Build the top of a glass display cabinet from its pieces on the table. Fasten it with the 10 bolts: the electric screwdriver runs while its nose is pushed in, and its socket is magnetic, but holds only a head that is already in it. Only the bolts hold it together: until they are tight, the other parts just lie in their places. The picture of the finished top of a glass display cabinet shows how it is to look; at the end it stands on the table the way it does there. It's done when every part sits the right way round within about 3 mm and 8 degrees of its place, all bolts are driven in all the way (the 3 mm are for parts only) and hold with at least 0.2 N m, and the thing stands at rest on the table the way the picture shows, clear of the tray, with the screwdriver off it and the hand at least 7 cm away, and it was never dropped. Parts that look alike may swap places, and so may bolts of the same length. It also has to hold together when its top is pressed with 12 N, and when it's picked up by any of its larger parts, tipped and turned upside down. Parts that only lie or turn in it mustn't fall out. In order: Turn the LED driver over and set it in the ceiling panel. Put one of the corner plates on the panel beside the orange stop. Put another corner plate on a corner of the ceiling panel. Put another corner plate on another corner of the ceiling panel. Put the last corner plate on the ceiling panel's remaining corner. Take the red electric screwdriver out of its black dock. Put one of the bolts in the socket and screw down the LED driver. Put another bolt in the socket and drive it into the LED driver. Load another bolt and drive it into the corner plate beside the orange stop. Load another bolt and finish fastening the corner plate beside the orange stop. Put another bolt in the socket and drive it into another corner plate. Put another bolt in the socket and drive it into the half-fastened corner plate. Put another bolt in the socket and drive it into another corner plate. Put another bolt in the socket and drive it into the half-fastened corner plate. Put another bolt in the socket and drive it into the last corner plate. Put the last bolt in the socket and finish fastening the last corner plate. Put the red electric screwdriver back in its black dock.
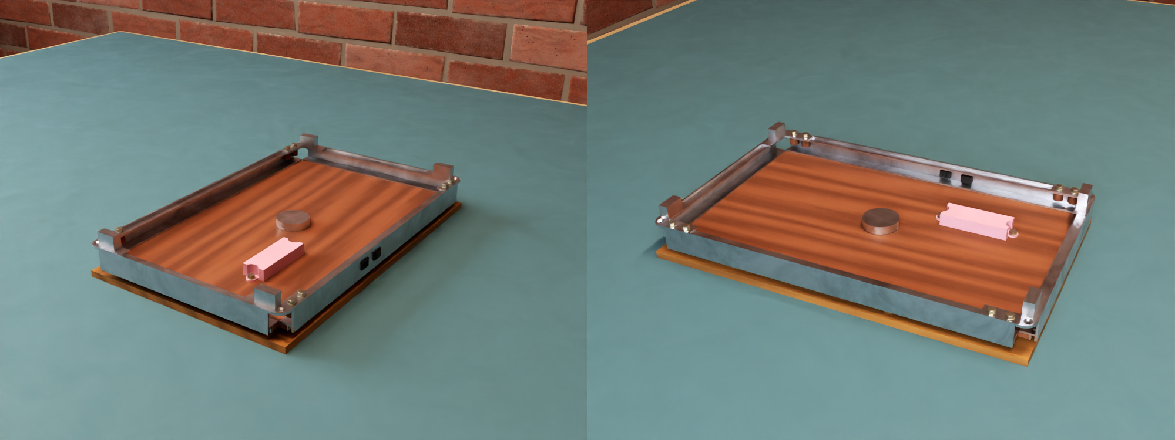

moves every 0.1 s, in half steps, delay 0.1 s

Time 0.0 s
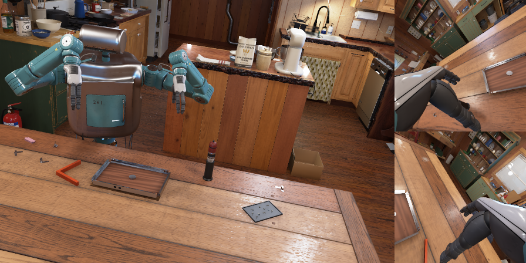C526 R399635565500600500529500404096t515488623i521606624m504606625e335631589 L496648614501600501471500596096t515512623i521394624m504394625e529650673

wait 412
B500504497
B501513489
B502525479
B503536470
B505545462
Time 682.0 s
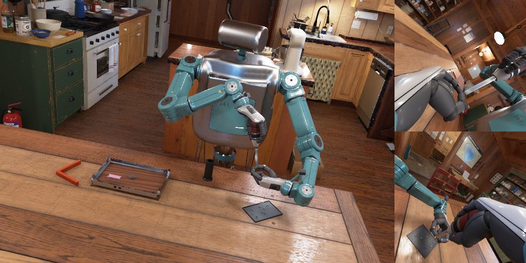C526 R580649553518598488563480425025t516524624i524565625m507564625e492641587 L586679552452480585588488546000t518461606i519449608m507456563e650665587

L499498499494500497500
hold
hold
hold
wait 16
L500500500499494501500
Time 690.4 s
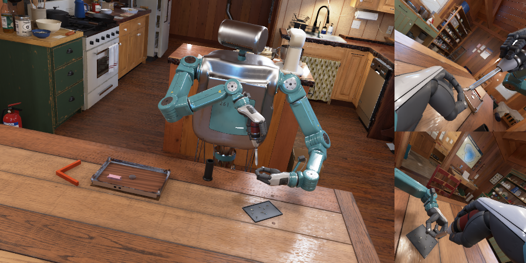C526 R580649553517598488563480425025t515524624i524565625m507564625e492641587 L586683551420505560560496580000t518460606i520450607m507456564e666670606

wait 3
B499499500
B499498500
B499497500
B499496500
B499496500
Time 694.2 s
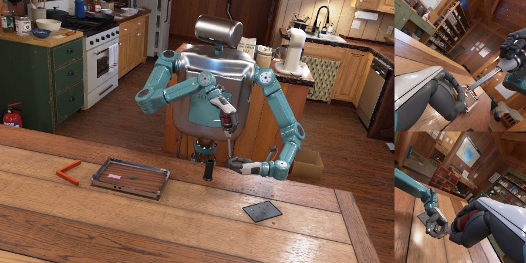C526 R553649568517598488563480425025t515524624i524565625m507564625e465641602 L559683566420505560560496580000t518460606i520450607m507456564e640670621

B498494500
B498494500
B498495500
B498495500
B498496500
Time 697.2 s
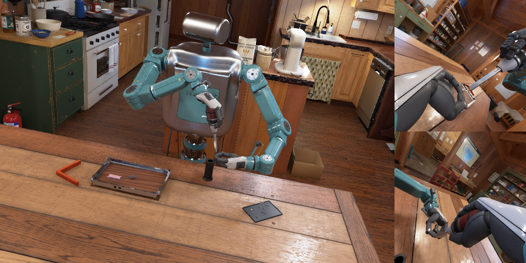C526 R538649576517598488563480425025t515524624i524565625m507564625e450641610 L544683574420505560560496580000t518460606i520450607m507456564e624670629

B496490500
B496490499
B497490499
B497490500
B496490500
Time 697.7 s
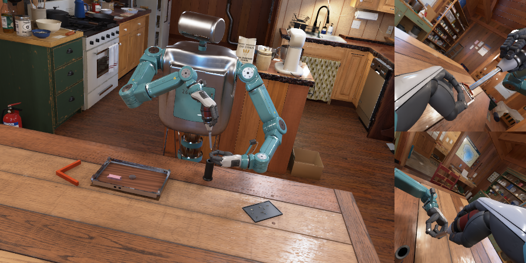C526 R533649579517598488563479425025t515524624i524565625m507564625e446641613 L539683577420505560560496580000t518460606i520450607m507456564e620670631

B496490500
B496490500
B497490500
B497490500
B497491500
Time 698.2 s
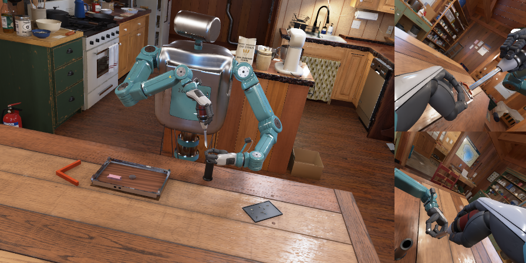C526 R527649582517598488563480425025t515524624i524565625m507564625e439641616 L534683580420505560560496580000t518460606i520450607m507456564e614670635

B496491500
B496491500
B497491500
B497492500
B497492500
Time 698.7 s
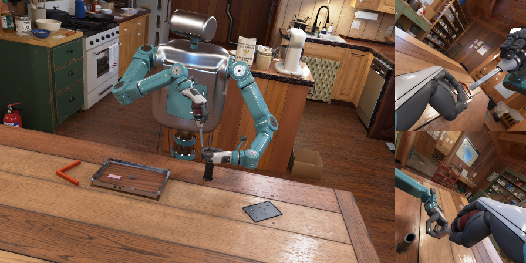C526 R523649585517598488563479425025t515524624i524565625m507564625e436641619 L529683582420505560560496580000t518460606i520450607m507456564e610670637

B497492500
B498493500
B498494500
B498494500
B498494500
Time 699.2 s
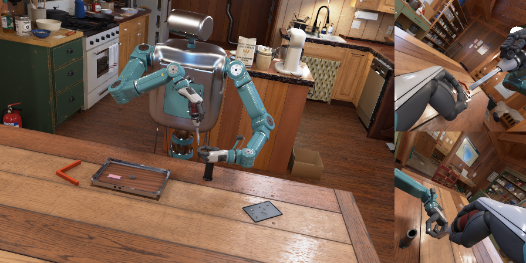C526 R520649587517598488563480425025t515524624i524565625m507564625e432641621 L526683584420505560560496580000t518460606i520450607m507456564e606670639

B498495500
B498496500
B499497500
B499497500
B499497500
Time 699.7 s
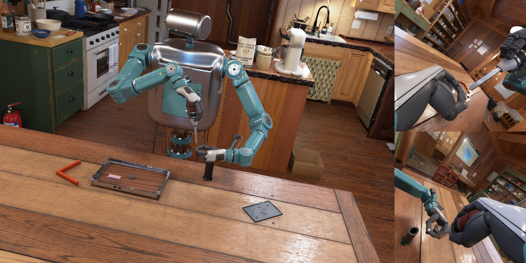C526 R517649588517598488563480425025t515524624i524565625m507564625e429641622 L523683586420505560560496580000t518460606i520450607m507456564e604670641

hold
hold
B500499500
B498493500
B495487500
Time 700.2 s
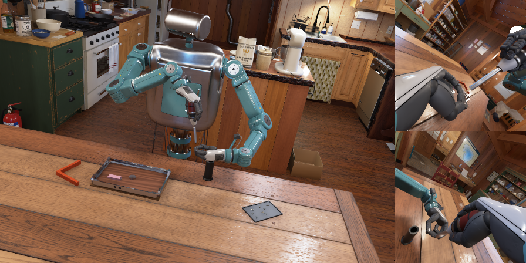C526 R517649588517598488563480425025t515524624i524565625m507564625e429641622 L523683586420505560560496580000t518460606i520450607m507456564e603670641

B494486500
B497492500
hold
hold
hold
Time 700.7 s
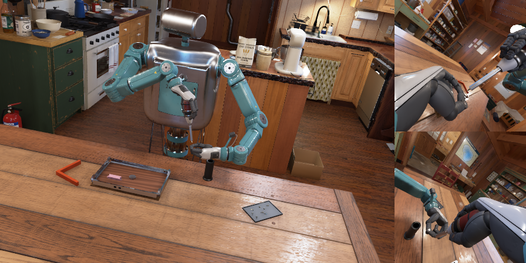C526 R512649591517598488563480425025t515524624i524565625m507564625e424641625 L519683588420505560560496580000t518460606i520450607m507456564e598670643

Rt503535487
hold
hold
hold
hold
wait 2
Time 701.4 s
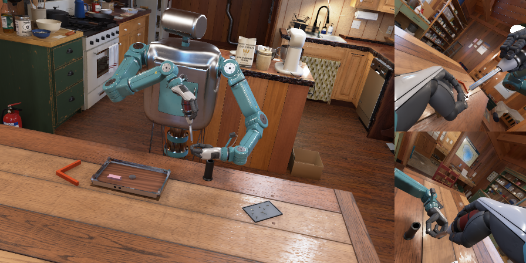C526 R512649591517598488563480425025t515524624i524565625m507564625e424641625 L519683588420505560560496580000t518460606i520450607m507456564e599670643

Ri498486496
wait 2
Rt503534487
hold
Ri498487495m499486494
hold
Rt503533488i498487496
Rt503534487
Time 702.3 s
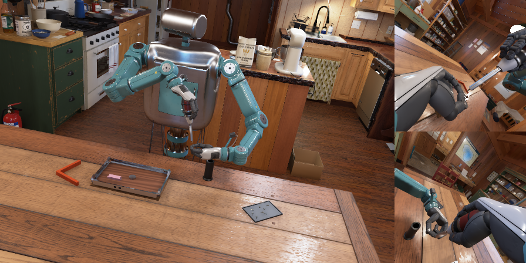C526 R512649591517598488563480425025t515524624i524565625m506564625e424641625 L519683588420505560560496580000t518460606i520450607m507456564e599670643

Rt503535487
hold
Rt503534487
hold
hold
hold
hold
Rt503533487
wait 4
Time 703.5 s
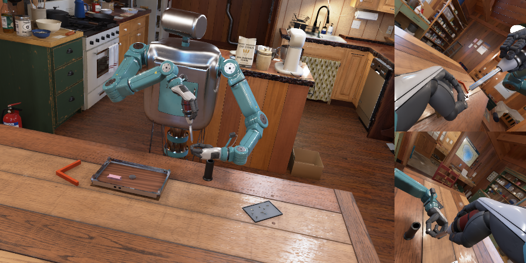C526 R512649591517598488563480425025t515524624i525565625m506564625e424641625 L519683588420505560560496580000t518460606i520450607m507456564e599670643

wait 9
Rt503533488
hold
hold
hold
hold
hold
hold
hold
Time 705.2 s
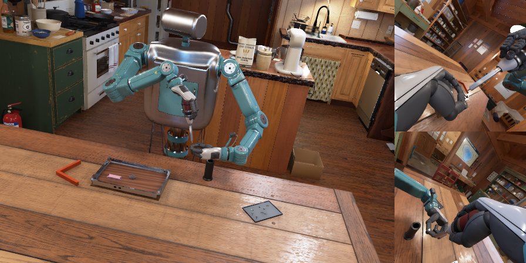C526 R512649591517598488563480425025t515524624i525565625m506564625e424641625 L519683588420505560560496580000t518460606i520450607m507456564e599670643

hold
hold
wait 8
Ri497486495
hold
hold
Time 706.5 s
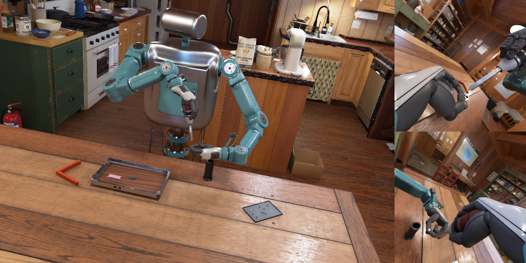C526 R512649591517598488563480425025t515524624i524565625m506564625e424641625 L519683588420505560560496580000t518460606i520450607m507456564e599670643

Rt503534487
hold
hold
hold
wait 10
R480504496 L506502489497500497500
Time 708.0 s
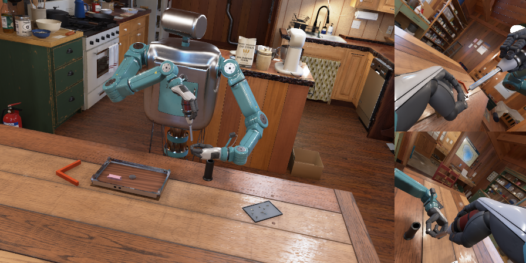C526 R512649591517598488563480425025t515524624i524565625m506564625e424641625 L519683588420505560560496580000t518460606i520450607m507456564e599670643

R451512490 L513504475493498495500
R427522485497502500500 L498508464485496487500t500498499i500501499m500500502
R416528484 L472514463476496479500t500502500i499496500m499501505
R410530484497502500500 L445518463467494473500t500505501i499492501m499500506
R406532483497502500500 L423524462461492468500i499491501m500500506
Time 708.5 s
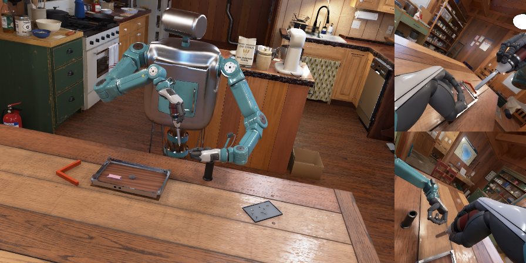C526 R494655587517597486562478424025t515524624i524565625m506564625e408646633 L514687580421526555558502582000t518462606i519446607m506456568e595668637

R403534482496502498500 L411526464457490464500t500504501i499494501m500500502
R402536484496504498500 L407524468455490462500t500502500m500500502
R404538487497504500500 L407524471454490464500m500500503
R406538488496502501500 L405526473452490465500
R404538489496502501500 L405528473452490465500
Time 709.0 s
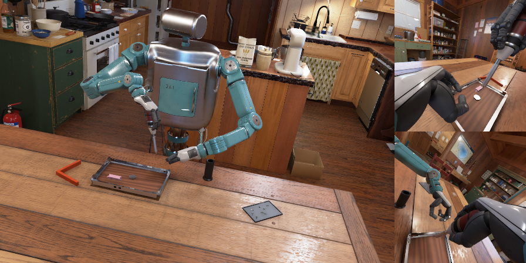C526 R469665583518597482560475424025t515524624i524565625m506564625e389649649 L490696570433568530554517582002t518466606i518440608m506456573e585667627

R403538491497504500500 L405530475451492464500m500500501
R404540489497504500500e450486564 L408532476451490464500
R407542490496504501500 L409534474451490466500
R408544491496504501500 L415532477455490468500
R410542495494504500500 L423530483459490470500
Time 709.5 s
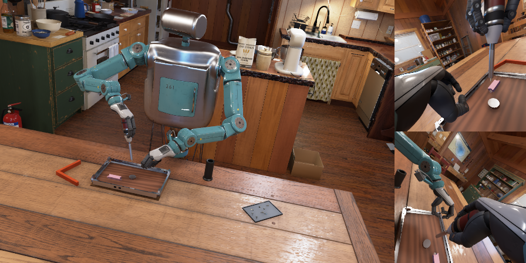C526 R446675580517596478558472423025t515524624i524565625m506564625e379647663 L469705563455589494556533576003t518466606i518440608m506456574e568669623

R414540497494504500500 L436524485463490474500
R422540497496504501500 L447522489467492479500
R437540495496504501500 L465518494478494485500
R451538496
R470534497
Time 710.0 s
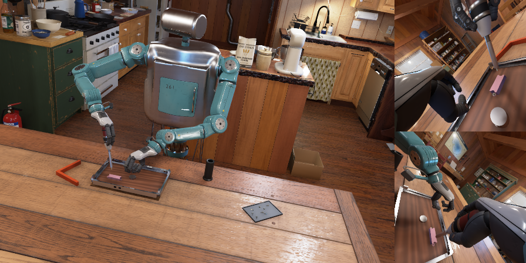C526 R425687579516595473555469423025t515524624i524565625m506564625e373645675 L456710558474591468559542569002t518466606i518440608m506456574e545673629

R489530497
R497520497
R500508500
hold
hold
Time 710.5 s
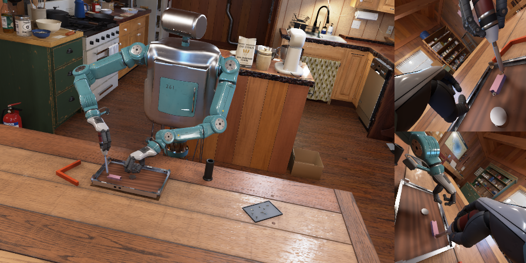C526 R423692578516595473555469423025t515524624i524565625m506564625e374646675 L456710558474591468559542569002t518466606i518440608m506456574e545673629

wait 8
R500498500
hold
hold
hold
hold
hold
hold
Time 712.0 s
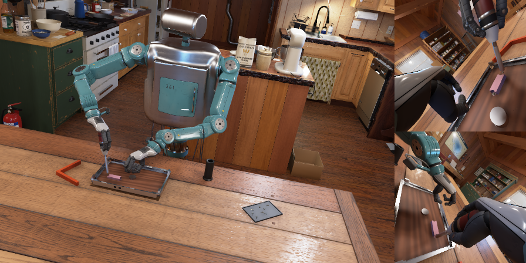C526 R423692578516595473555469423025t515524624i524565625m506564625e374646675 L456710559474591468559541569002t518466606i518440608m506456574e545673629

hold
hold
hold
hold
hold
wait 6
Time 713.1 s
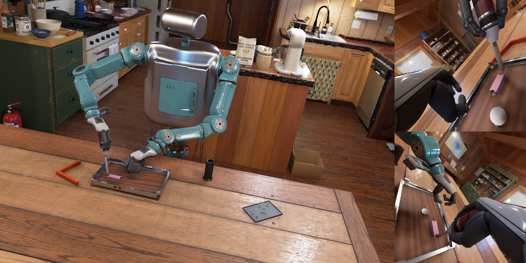C526 R423692578516595473555469423025t515524624i524565625m506564625e374646675 L456710559474591468559541569002t518466606i518440608m506456574e545673629

hold
hold
hold
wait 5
Rt502534487
hold
